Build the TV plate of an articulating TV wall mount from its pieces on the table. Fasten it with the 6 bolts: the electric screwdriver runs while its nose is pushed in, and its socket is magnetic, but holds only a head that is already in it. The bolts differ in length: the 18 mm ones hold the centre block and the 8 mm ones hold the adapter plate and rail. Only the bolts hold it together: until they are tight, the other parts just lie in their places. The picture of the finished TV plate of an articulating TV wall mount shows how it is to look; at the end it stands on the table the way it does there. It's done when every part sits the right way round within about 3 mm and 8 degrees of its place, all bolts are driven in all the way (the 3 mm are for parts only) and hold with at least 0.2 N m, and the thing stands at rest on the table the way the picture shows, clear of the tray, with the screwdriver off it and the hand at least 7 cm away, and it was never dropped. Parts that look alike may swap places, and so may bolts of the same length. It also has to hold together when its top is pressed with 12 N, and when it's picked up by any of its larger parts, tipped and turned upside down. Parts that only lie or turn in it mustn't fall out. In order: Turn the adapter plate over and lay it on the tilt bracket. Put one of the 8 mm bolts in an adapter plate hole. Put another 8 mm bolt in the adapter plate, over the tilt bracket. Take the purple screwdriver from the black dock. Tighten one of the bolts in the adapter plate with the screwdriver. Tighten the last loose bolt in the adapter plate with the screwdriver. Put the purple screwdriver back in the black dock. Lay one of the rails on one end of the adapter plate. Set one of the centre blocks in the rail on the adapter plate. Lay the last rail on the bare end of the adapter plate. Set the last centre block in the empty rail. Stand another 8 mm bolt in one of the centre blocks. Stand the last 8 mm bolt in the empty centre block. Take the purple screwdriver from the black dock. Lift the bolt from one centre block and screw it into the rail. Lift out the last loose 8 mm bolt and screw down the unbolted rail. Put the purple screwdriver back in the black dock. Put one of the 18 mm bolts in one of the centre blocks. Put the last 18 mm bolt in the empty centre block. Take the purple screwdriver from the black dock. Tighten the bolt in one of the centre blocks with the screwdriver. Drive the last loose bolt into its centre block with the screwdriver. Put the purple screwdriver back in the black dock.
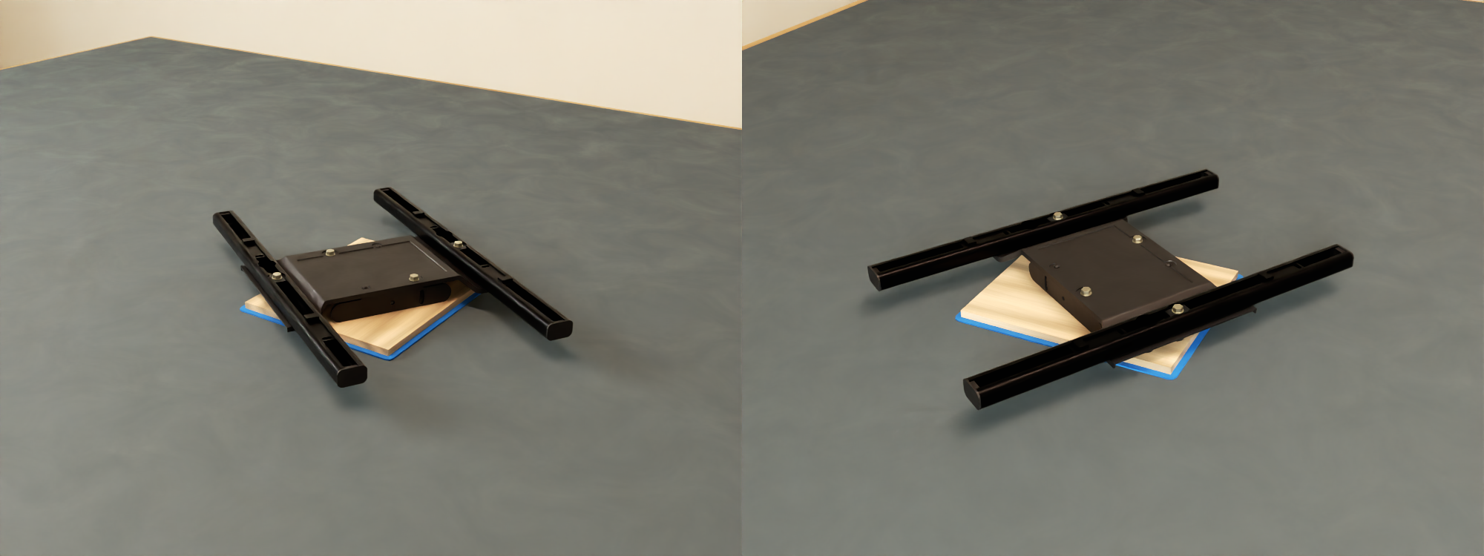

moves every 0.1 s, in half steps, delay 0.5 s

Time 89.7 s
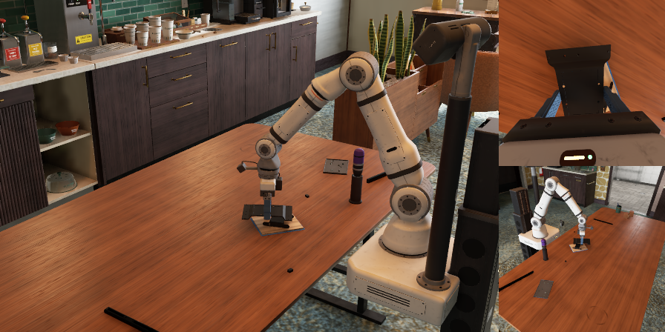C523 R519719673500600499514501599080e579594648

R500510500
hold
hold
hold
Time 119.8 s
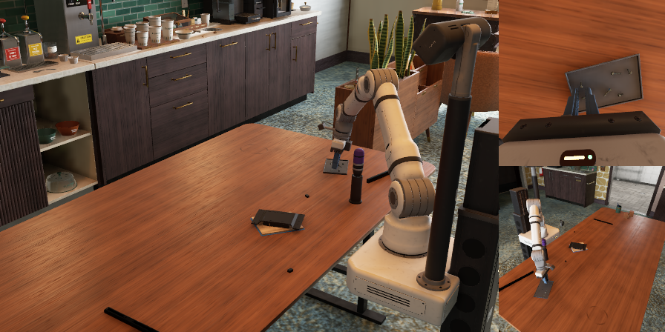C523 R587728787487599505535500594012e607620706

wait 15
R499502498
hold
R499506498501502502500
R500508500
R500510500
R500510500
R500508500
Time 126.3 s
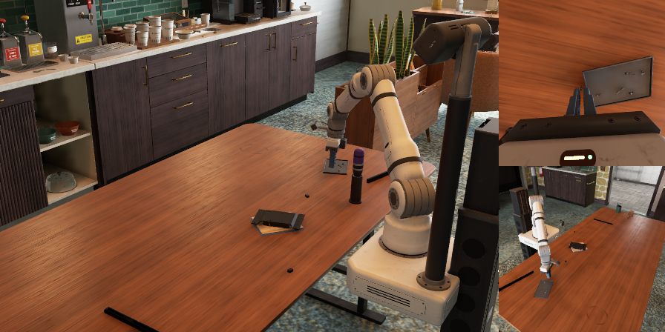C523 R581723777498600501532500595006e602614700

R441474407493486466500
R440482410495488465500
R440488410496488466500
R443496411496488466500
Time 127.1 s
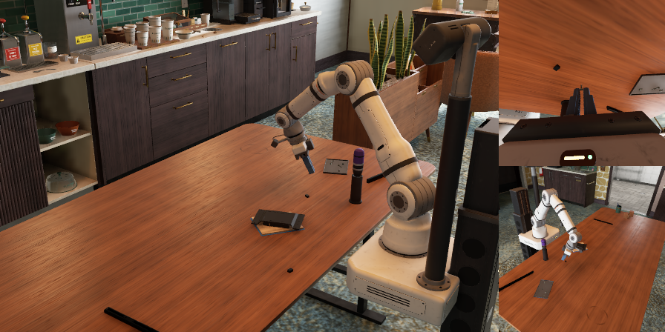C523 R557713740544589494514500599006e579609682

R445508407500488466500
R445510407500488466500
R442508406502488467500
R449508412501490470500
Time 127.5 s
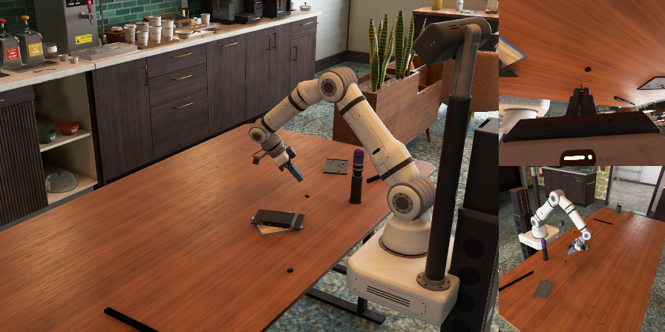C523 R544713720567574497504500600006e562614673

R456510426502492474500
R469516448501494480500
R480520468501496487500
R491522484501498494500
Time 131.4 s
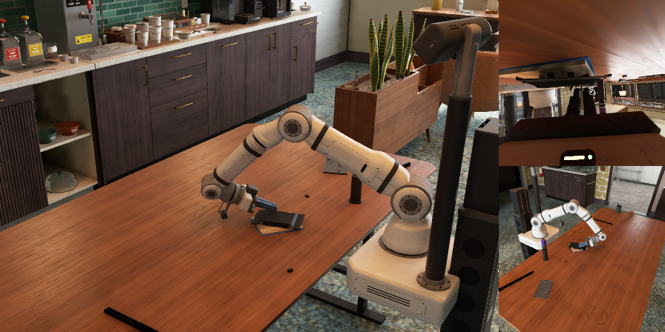C523 R523722686591540511488500599006e535637658

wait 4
R501502502
hold
R500504500
R499502498
hold
hold
R500500500
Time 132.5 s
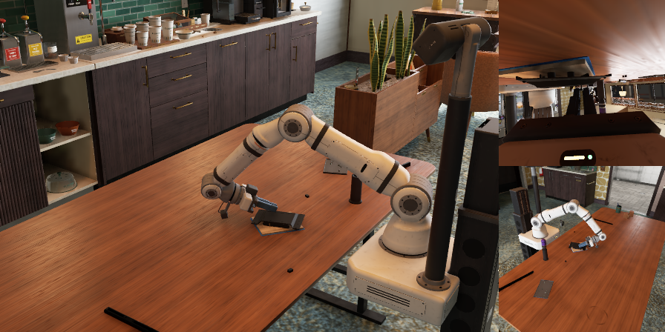C523 R523722686591540511488500599006e536637658

R502500499
R500500500
hold
R498500501
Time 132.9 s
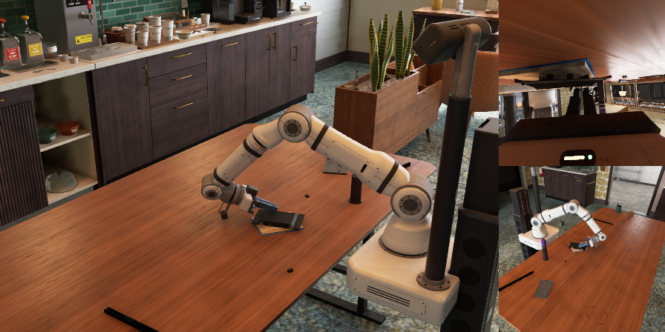C523 R523723686591540511488500599006e536637658

hold
R497500499
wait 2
R499500498
hold
R501498497
R502498499
R500498500
hold
R499500498
hold
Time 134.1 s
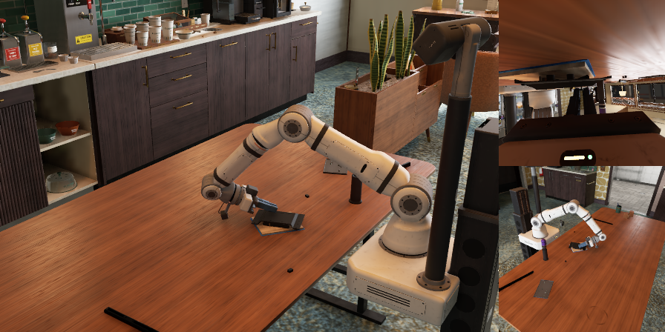C523 R523723686591540511488500599006e535637658

hold
hold
hold
hold
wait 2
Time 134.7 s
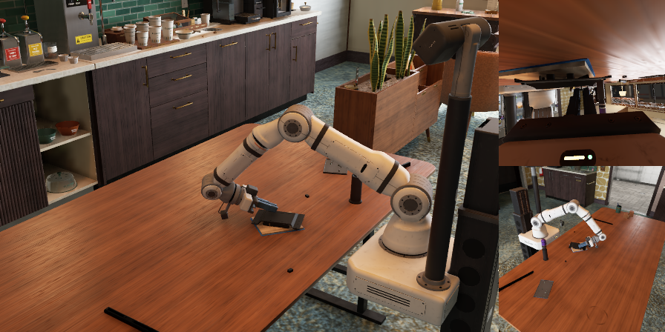C523 R523723686591540511488500599006e535637658

hold
R499502498
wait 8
R499502498500500500514
R499502498500500500507
R499500498
hold
hold
hold
hold
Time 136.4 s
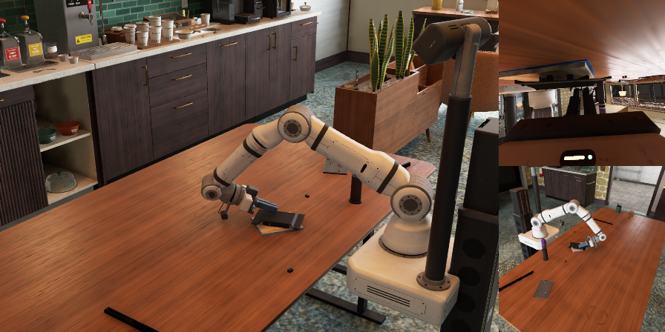C523 R523723686591540511488500599006e535637658

hold
R500500500
hold
hold
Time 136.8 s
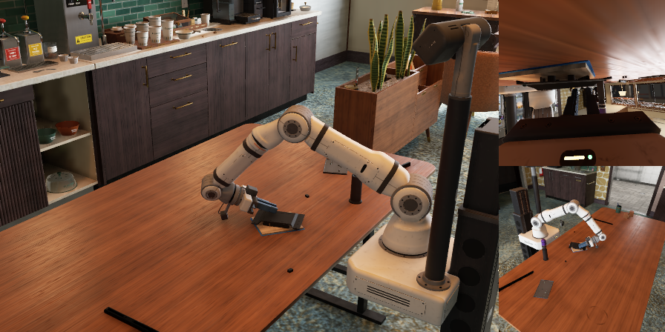C523 R523723686591540511488500599013e535637658

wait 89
R500496500
R500488500
R500470500
R503450501
R503436501
R503440501
R500456500
R500476500
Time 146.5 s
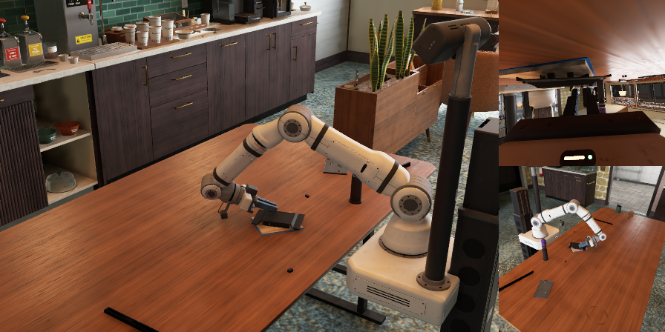C523 R523722686591540511488500599013e535637658

hold
hold
hold
hold
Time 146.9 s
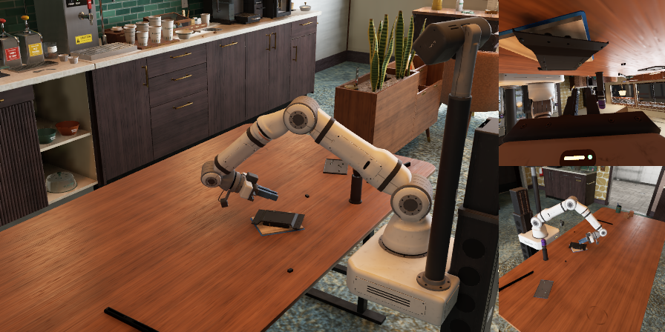C523 R523709686591540511488500599013e540629656

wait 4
B496500500
B486500500
B476500500
B474500500
B482500500
B492500502
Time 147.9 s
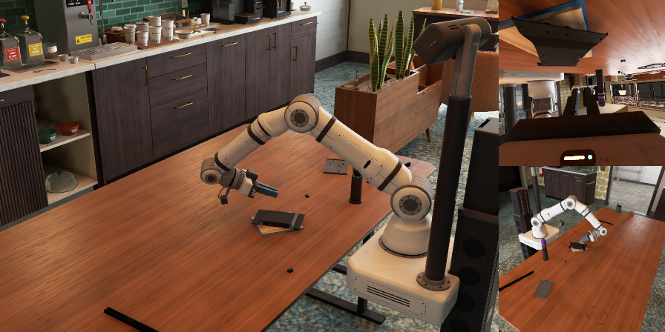C523 R523708686591540511488500599013e540629656

R496502498500498500500 B498500507
R492500488500496500500 B499500515
R488498476500494500500 B499500526
R484498467500492500500 B500501537
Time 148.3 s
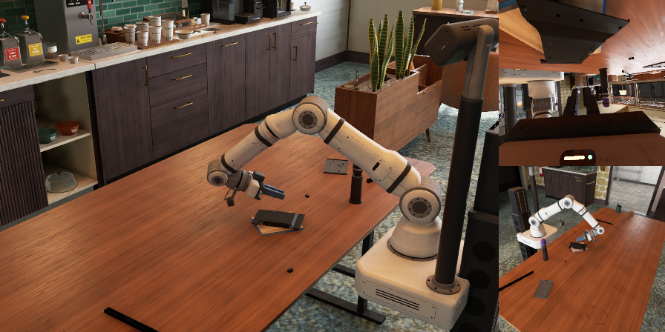C523 R530708681591540511488500599013e546629652

R481500462500492500500 B501501547
R480502458500490500500 B501502557
R485500457500490500500 B501503565
R488500458500490500500 B501504573
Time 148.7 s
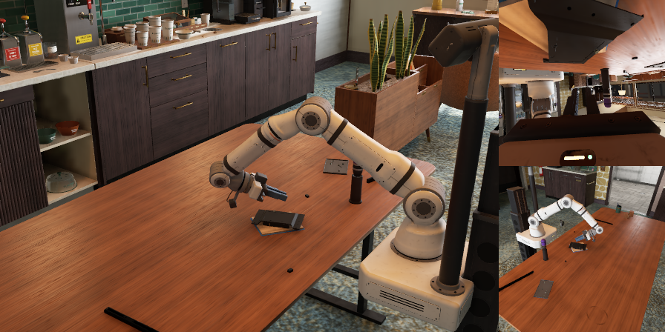C523 R530709679591540513486500599013e548629649

R489500459500492500500 B501505582
R492500460500492500500 B502507588
R492500464500494500500 B502509592
R496500466500494500500 B502511598
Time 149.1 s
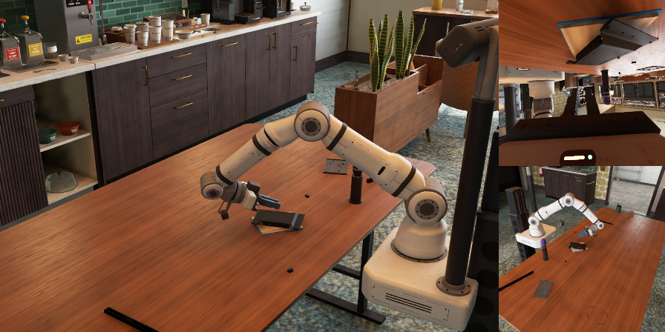C523 R521708659587540528469500595013e544629632

R497500468 B502513600
R501500473500496500500 B502515604
R502500474500496500500 B504518607
R503500473500496500500 B506521607
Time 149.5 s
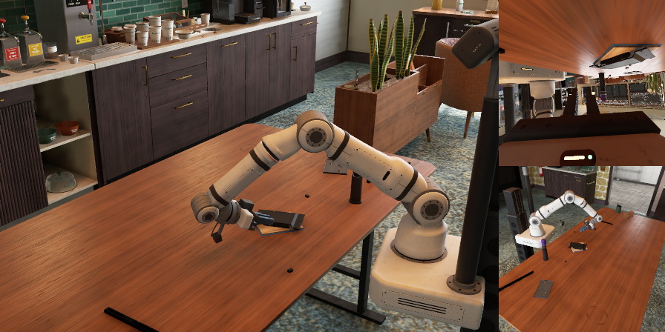C523 R516708635579540546450500587013e543629615

R502500482 B507522605
B507525601
R499498498500502500500 B509529596
R494504499500504500500 B509529597
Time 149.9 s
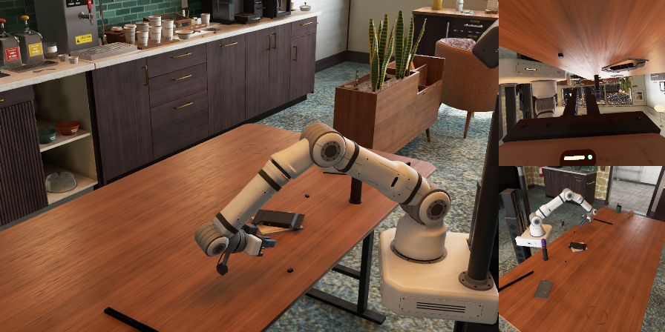C523 R517708597562540567427500568013e551630585

R500500500 B508530599
B508534593
B506535590
R501496504500502500500 B506537585
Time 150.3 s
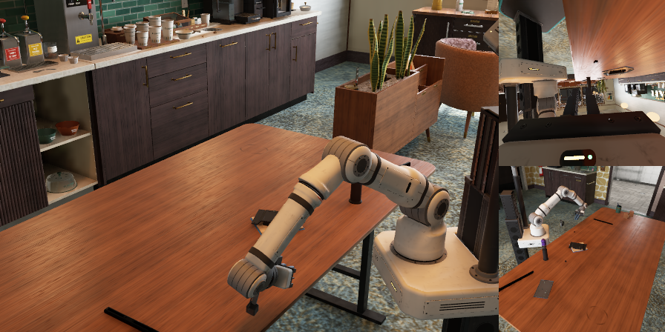C523 R527708568543540581412500547013e560631568

R492500503500506500500 B506541576
R488504504500506500500 B504540573
R489496512500506500500 B504543565
R481502508500506500500 B503546555
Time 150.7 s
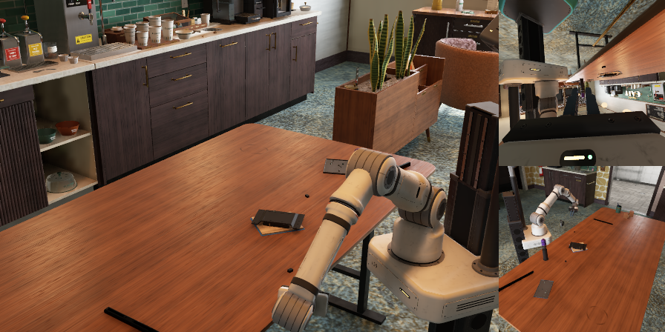C523 R542709539521540589403500523013e576632548

R481502511500508500500 B501546551
R482498513500508500500 B501549542
R480502509500508500500 B500550534
R477498513500506500500 B500551527
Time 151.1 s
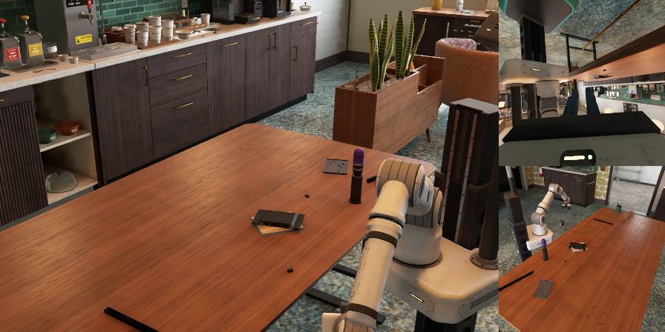C523 R556708524506540591400500506013e585632539

R476498514500506500500 B499553517
R473502514500508500500 B498554508
R471500518500510500500
R477496516500508500500 B491554500
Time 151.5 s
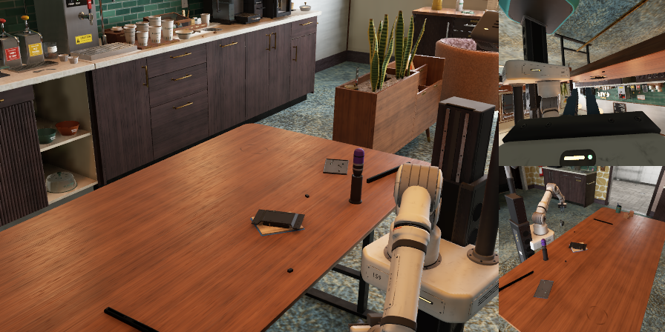C523 R567709513496540592400500495013e594633532

R484500509 B481554499
R493500505 B466553507
R516496499498498501500 B454550518
R522496492498494501500 B445549520
